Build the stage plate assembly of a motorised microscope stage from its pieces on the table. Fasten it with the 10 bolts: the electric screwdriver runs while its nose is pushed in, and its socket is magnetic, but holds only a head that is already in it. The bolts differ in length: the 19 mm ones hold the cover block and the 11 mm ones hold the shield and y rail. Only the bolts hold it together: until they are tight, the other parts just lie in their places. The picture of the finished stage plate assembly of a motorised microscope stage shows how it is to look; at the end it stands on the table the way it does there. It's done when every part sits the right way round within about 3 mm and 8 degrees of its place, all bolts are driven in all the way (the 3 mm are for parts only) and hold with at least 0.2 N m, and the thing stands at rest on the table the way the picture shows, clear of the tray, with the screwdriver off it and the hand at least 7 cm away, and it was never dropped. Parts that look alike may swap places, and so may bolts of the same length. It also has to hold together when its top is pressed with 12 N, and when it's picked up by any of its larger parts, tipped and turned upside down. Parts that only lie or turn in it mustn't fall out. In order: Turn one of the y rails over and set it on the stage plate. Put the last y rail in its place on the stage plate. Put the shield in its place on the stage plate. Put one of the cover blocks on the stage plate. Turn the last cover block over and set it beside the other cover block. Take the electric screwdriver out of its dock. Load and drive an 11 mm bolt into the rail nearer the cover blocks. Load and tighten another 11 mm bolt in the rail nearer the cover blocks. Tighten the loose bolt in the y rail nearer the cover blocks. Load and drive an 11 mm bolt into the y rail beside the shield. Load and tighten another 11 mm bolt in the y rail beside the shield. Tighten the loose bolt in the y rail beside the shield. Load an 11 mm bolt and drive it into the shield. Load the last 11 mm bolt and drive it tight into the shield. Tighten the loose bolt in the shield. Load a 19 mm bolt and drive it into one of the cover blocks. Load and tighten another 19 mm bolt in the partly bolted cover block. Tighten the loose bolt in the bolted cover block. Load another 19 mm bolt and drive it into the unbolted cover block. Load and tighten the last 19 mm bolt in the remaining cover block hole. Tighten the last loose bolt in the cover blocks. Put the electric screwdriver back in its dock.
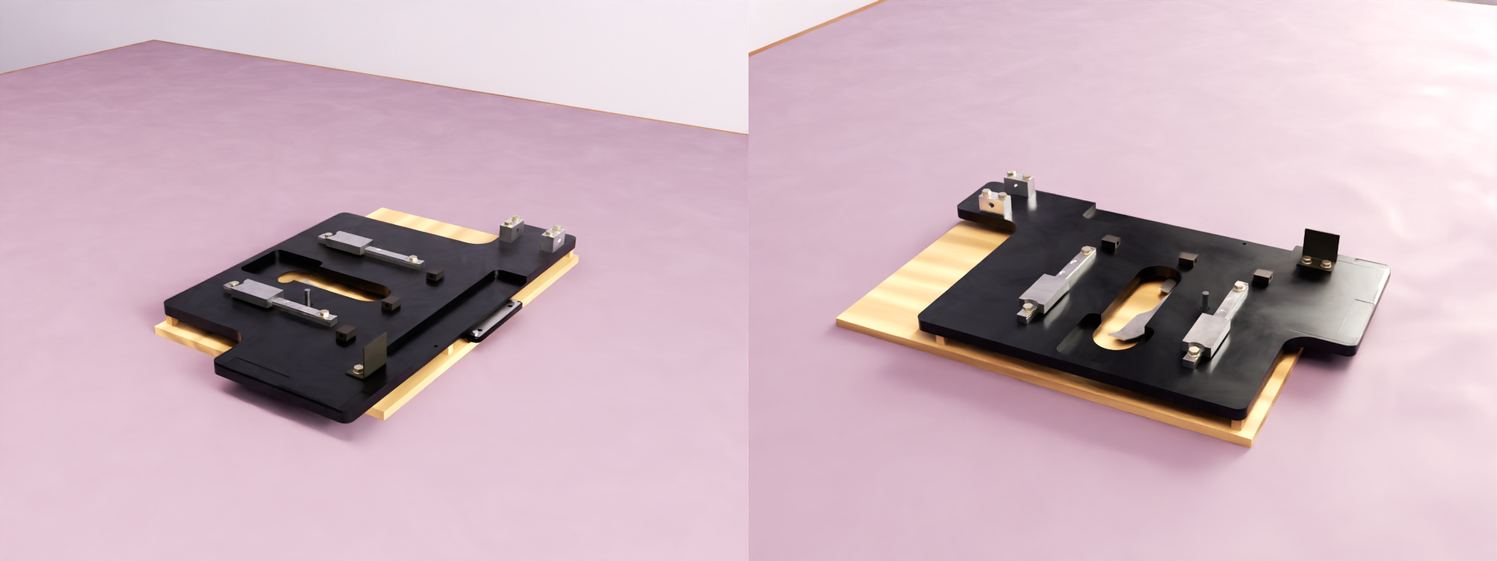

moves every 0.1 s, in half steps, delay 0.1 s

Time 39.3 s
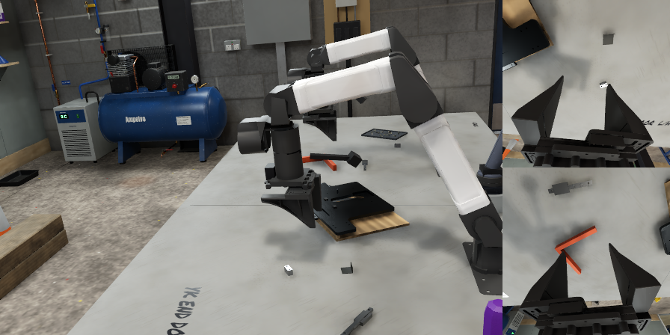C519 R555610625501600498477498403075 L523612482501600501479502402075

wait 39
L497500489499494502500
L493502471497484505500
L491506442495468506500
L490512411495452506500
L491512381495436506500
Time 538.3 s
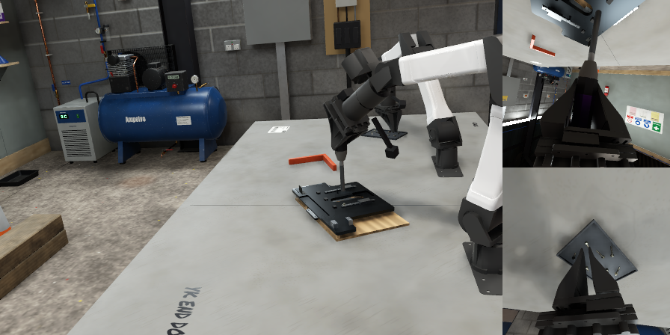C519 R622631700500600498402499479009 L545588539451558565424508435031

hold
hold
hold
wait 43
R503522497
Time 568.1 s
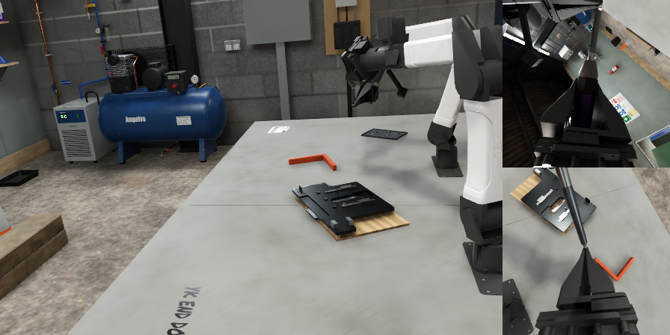C519 R566581609448570451419477553002 L564550587447509584438564454031

R501474489492496507500
R500474487492496507500 L501430498523500506500
R500474487492496509500 L502436499
L502440501520502504500
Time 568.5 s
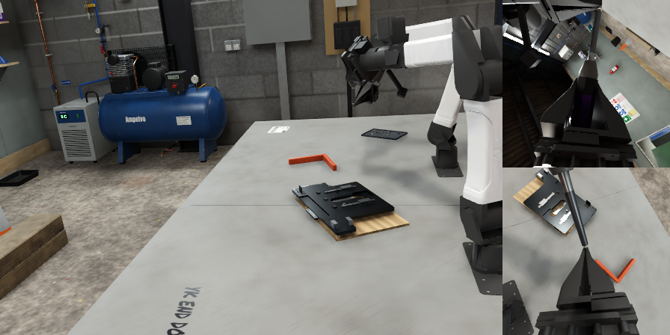C519 R566580608448568449418477553002 L564550587447509584438564454031

R498476488 L502444501
L502446501518502503500
R498476488
hold
R498476488492498509500
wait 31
R498482492495498506500 L502442501520502504500
R500496500498500501500 L500434500523500506500
R500508506503502497500 L499428498
R501516510507504494500
R502520512508504493500
hold
R503516510
R502514508505502494500
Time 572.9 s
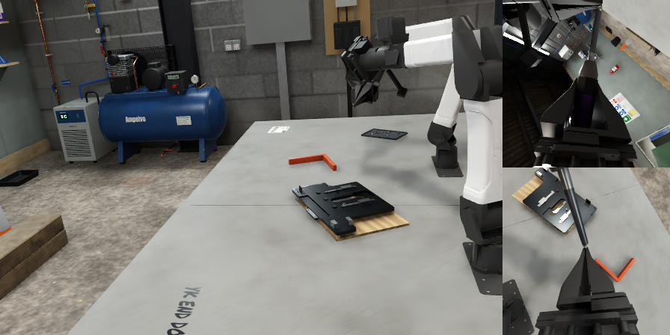C519 R566581609448569450418477553002 L564550587447509584438564455031

hold
hold
hold
hold
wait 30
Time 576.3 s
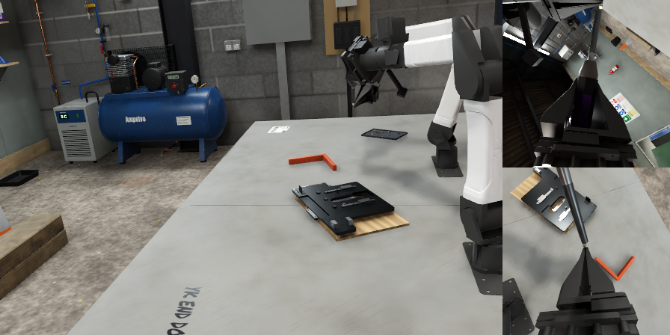C519 R566582609449570451418477553002 L564550587447509584438564455031

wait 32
R501506504
R498494501501500504500
R493478498502498512500
R493472498502498514500
R491470498
hold
hold
hold
hold
hold
hold
hold
hold
hold
hold
hold
hold
hold
hold
hold
hold
hold
hold
hold
hold
hold
hold
hold
hold
hold
hold
hold
hold
hold
hold
R494474500502500512500
R494480500496502507500
R496484499492504502500
R495486497
R497488497492504502500
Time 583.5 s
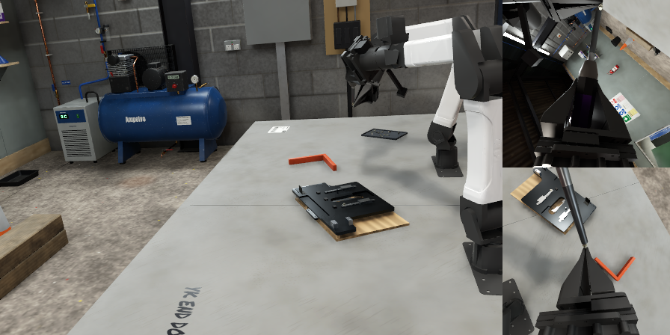C519 R566581609448570451419477553002 L564550587447509584438564455031

R497488497
hold
hold
hold
hold
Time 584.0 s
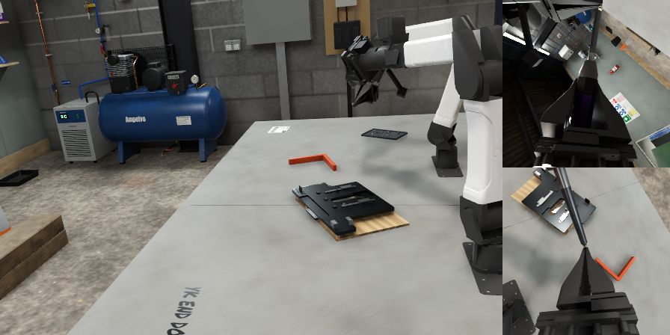C519 R566581609448569450419478554002 L564550587447509584438564455031

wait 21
R498484494495500506500 L499430498523500506500
R497480490494498508500
R497476489492496509500
R497474489492496509500
R497474489492496509500 L501434498
R497476490 L502438499520502504500
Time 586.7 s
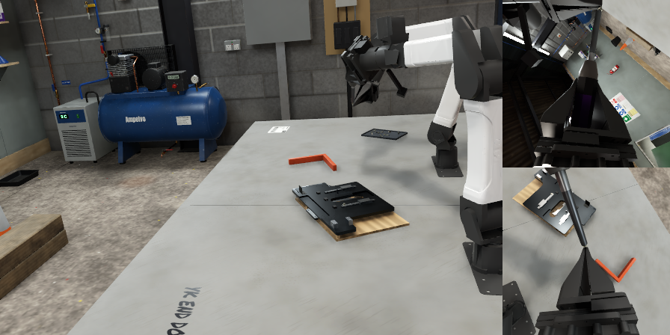C519 R566580608447568449419478554002 L564550587447509584438564455031

R497476490494496508500 L502444501
R497474490 L502448501
L503448503518502503500
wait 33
R498470486491496511500 L504458505516504504500
R498462480488494514500 L509480508509506502500
R500436465478488523500 L521528513494512495500
R501392441461480537500 L538606514471520488500
R502388439460480539500 L537610512469520486500
R497430461476488524500 L516534506490512495500
R494462479489494514500 L500478500506504500500
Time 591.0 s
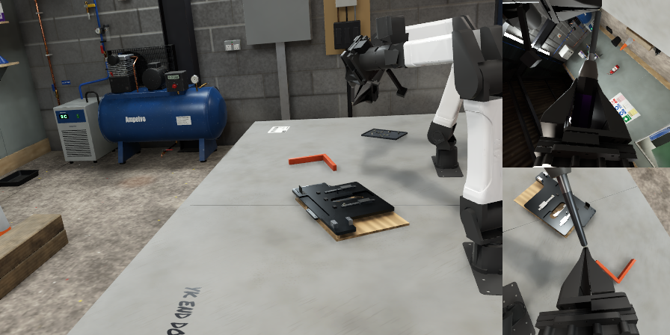C519 R566579608447567447419478554002 L565551588449509585437564455031

R494476487494496508500 L497456497513500502500
R495482491495498506500 L499448498516500504500
L502450499516500504500
L502450499
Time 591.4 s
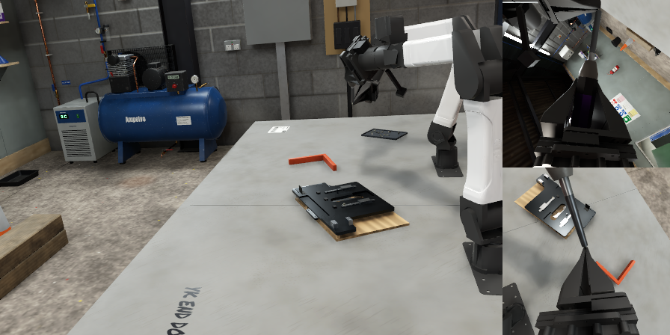C519 R566579608447566447419478554001 L564550587448509585438564455031

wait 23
R496484493497498505500
hold
hold
hold
hold
hold
hold
hold
R497490497499498502500 L502444499518500503500
R496498501502500499500 L499432496523500506500
R498506507503502497500 L498426494
R500514513507504494500
R500518515508504493500
R500518515
hold
R500518513
hold
hold
hold
hold
hold
hold
hold
hold
hold
hold
hold
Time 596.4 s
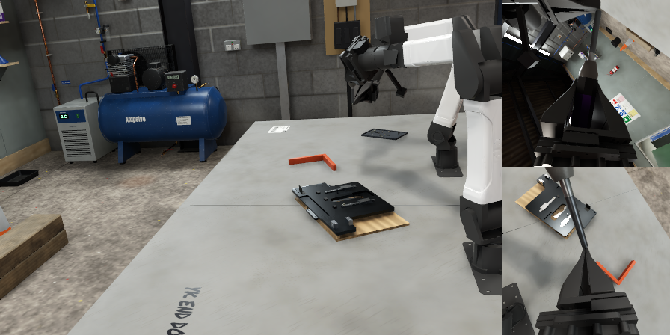C519 R566579608447567448419478554001 L563550587448509585438564455031

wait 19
L501424496
hold
hold
hold
hold
hold
hold
hold
hold
hold
hold
hold
hold
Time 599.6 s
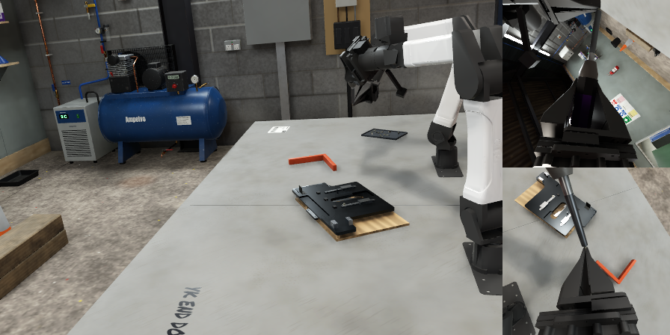C519 R566580608447568449419478554001 L563550587448509585438564455031

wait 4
R498510509503502497514
R497504505502500499510
R497500503498500501500 L499424496
R496498501
hold
hold
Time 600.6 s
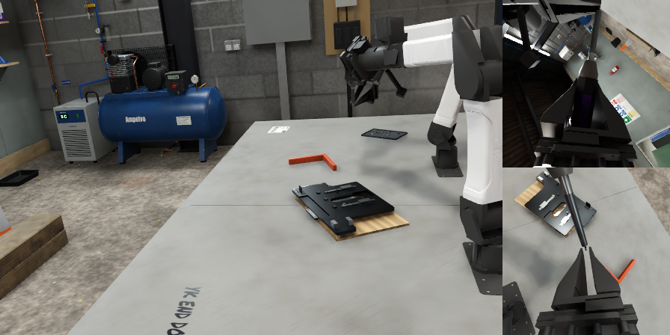C519 R566580608447568448419478554011 L563550587448509585438564455031

L501414489525500507500
L500390471526502509500
R500492506499500502500 L497388449519504513500
R508474512497500503500 L495428422499506519500
R515460516498494507500 L497472394480510525500
R519456513502482512500 L501514379465514529500
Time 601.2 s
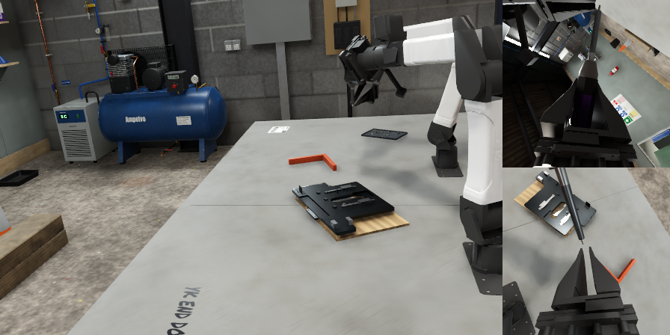C519 R566579609447568449419478554011 L562549584448511585436562453031

R515476493510462518500 L506562373451518531500
R503528455521438523500 L510598380438524531500
R493576421531420528500 L512614388433528528500
R487602395538408535500 L518614386435532528500
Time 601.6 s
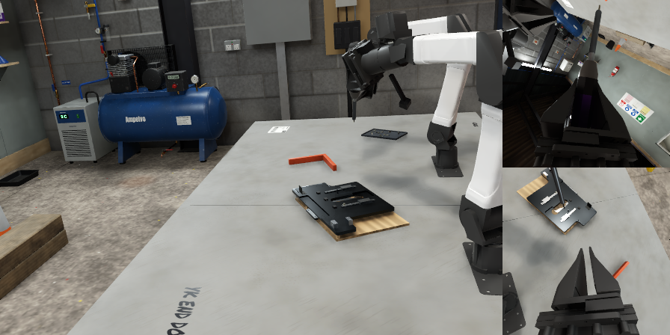C519 R567577609450567445414471542011 L561557567451524584428543445031

R486620383540404542500 L522600385440534524500
R485626388540408549500 L525584388451534523500
R484624390540410555500 L522566406462532520500
R488620391534412559500 L515554439479526519500
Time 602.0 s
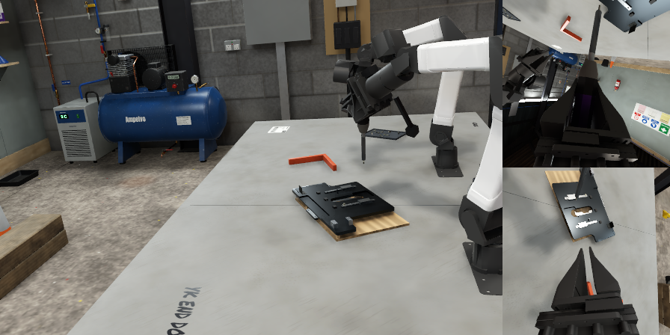C519 R567591590468569435411455497011 L563576551458547578419520445031

R498616388533414561500 L510546470491522517500
R512614388527414561500 L504540493
R519612390524418560500 L500526506
R513608396519426555500 L494500516
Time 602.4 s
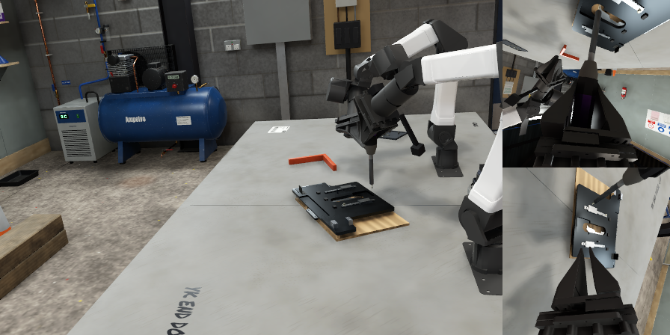C519 R570605573480570431433439458011 L566589543463557574414510450031

R491596409515440550500 L492476523
R457574425510462541500 L491462526
R430552440
R422536455505492524500
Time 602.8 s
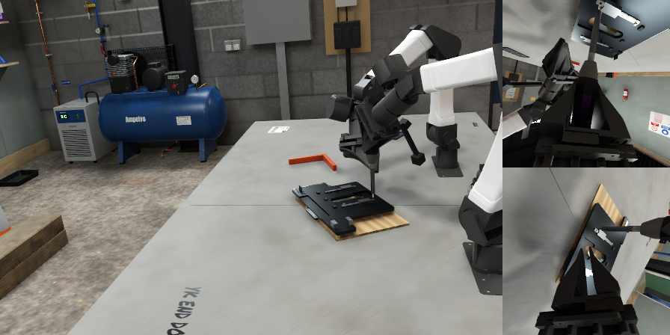C519 R572617559488570430459432439011 L566593544464557574413509451031

R423520465
R429510473
R448506480
R464506486
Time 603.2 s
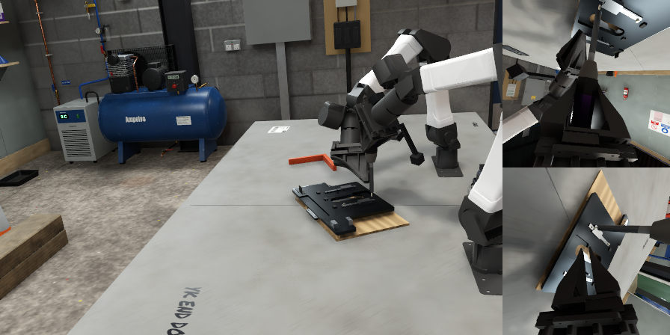C519 R564621554486570430465430437011 L566592544464556574413509451031

hold
hold
hold
hold
hold
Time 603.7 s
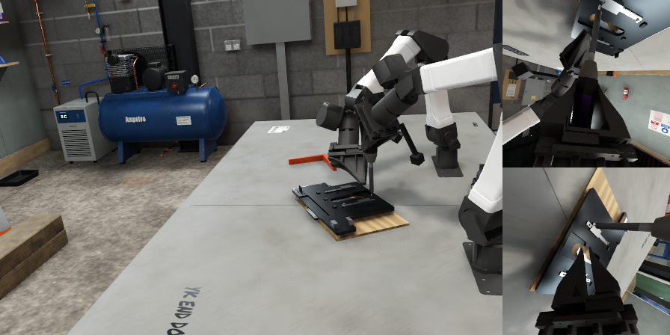C519 R563621553485570430466430437011 L566592544464556575413509451031

hold
hold
hold
hold
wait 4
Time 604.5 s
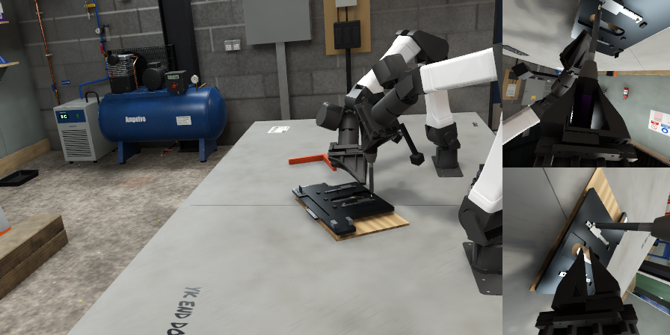C519 R563621553485570430466430437011 L566592544464556574413509451031

hold
hold
hold
hold
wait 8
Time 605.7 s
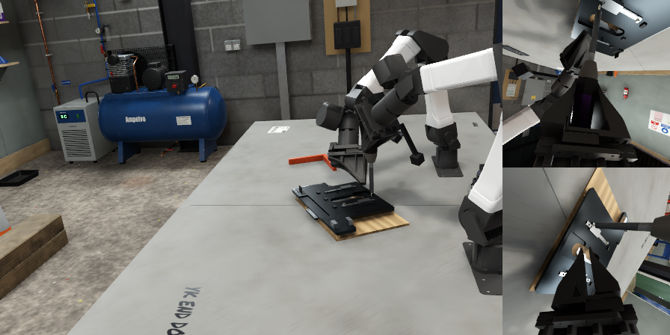C519 R563621553485570430466430437011 L566592544464556574413509451031

hold
hold
hold
hold
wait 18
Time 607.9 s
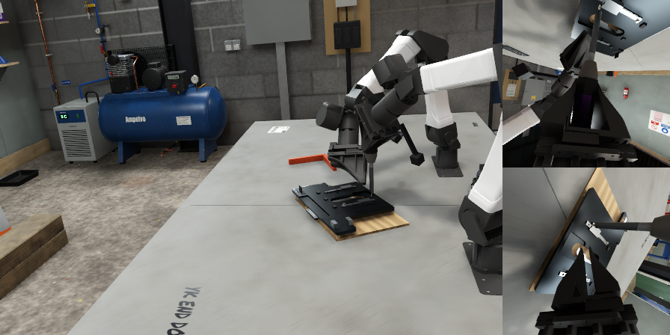C519 R563621553485570430466430437011 L566592544464556574413509451031

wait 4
L494462516
L493472517513502509500
L493484517509502508500
L491488517506502507500
L490490516
L488492516
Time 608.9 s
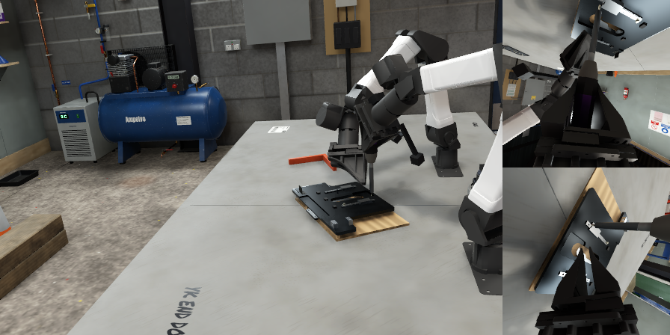C519 R563621553485570430466430437011 L566593544464556574413509451031

L490492516506502507500
hold
hold
hold
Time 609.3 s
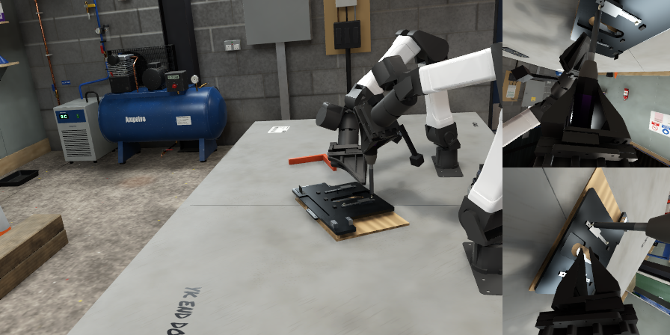C519 R563621553485570430466430437011 L566594544464557574413509451031

hold
hold
hold
hold
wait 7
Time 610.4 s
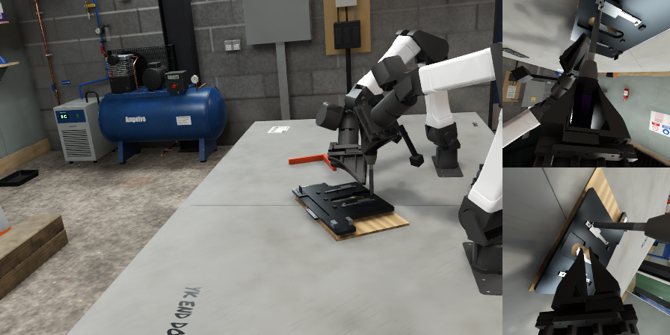C519 R563621553485570430466430437011 L566594544464557574413508451031

hold
hold
hold
hold
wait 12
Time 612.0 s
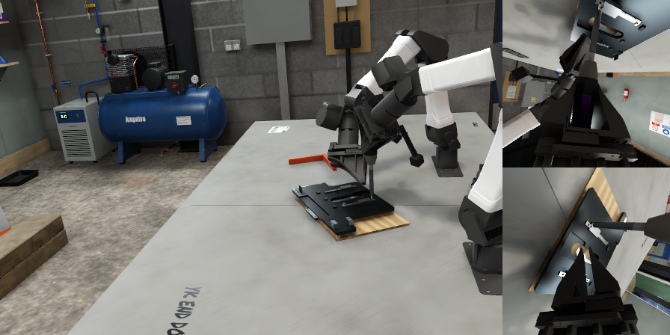C519 R562621553485570430466430437011 L566594544464557574413508451031

hold
hold
hold
hold
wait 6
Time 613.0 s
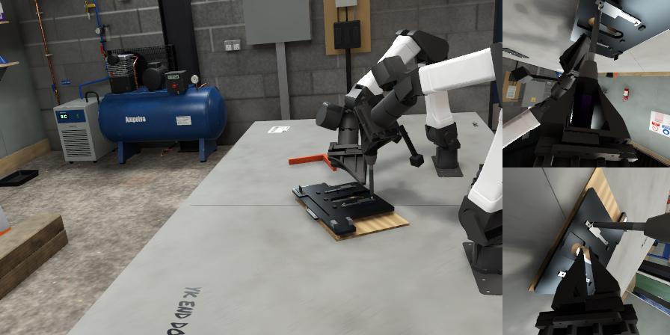C519 R562621553485570430466430437011 L566594544464557574413508451031

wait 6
L491480517
L490478522510500505500
L489478524
L489480524
L488478522510500505500
hold
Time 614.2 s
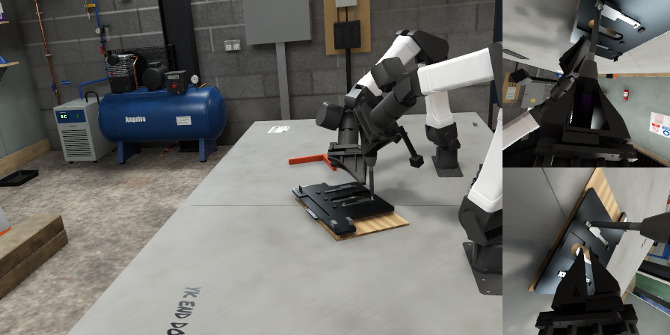C519 R562621553485570430466430437011 L566595544465558573413508451031

hold
hold
hold
hold
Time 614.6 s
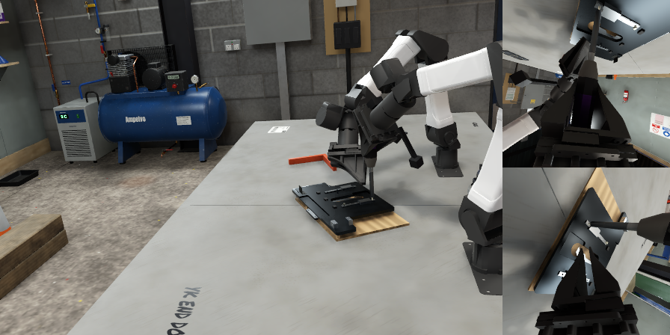C519 R562621553485570430466430437011 L566596545465559573413508451031

hold
hold
hold
hold
hold
hold
hold
hold
hold
hold
hold
hold
hold
R484502496
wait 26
L490472522
L490476524512500505500
L490480524510500505500
L489484524509500503500
L489484524
L489484524509500503500
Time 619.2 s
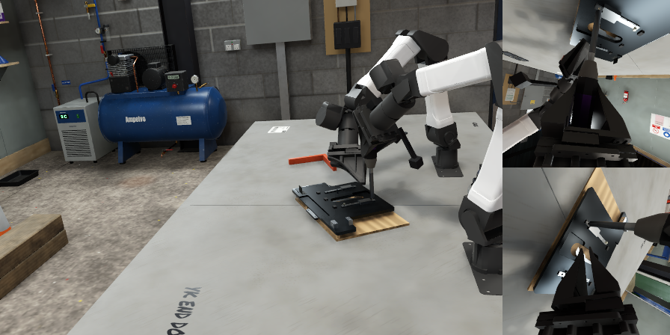C519 R562621553484570430466430437011 L566597545465560572413508451031

L490486524507500504500
hold
hold
hold
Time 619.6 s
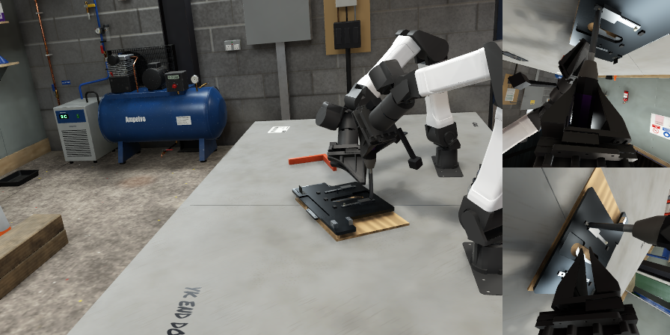C519 R562621553484570430466430437011 L565597545465560572413508451031

hold
hold
hold
hold
hold
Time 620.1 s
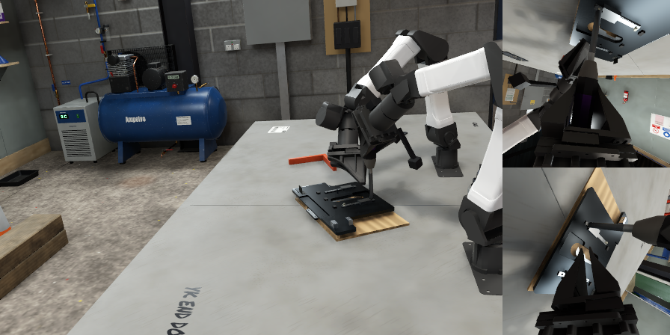C519 R562621553484570430466430437011 L565597545465560572413508451031

hold
hold
hold
hold
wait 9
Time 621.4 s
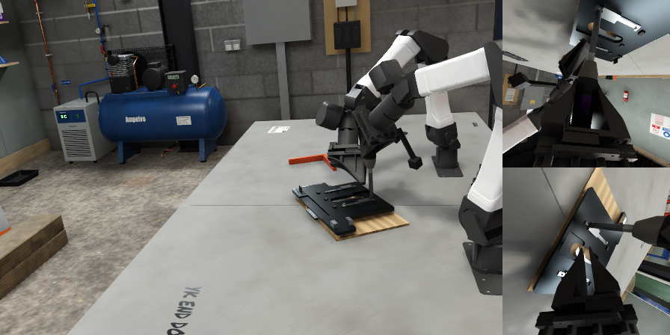C519 R562621553484570430466430437011 L565597545465560572413508451031

hold
hold
hold
hold
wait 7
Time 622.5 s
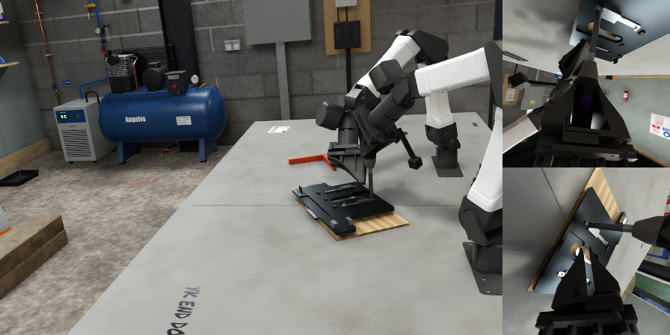C519 R562621553484570430466430437011 L565597545465560572413508451031

hold
hold
hold
hold
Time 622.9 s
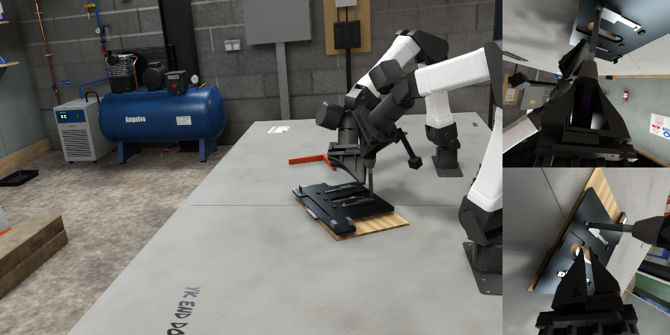C519 R562621553484570430466430437011 L565597545465560572413508451031

hold
hold
hold
hold
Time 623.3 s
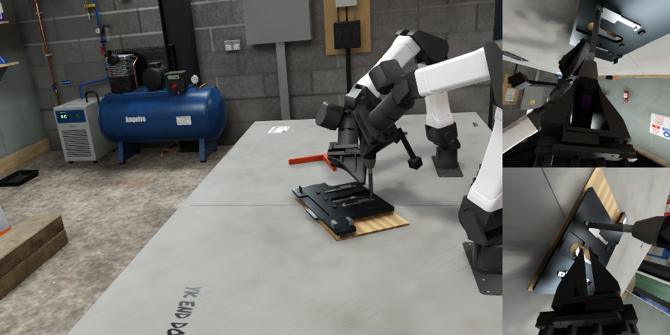C519 R562621553484570430466430437011 L565597545465560572413508451031

hold
hold
hold
hold
hold
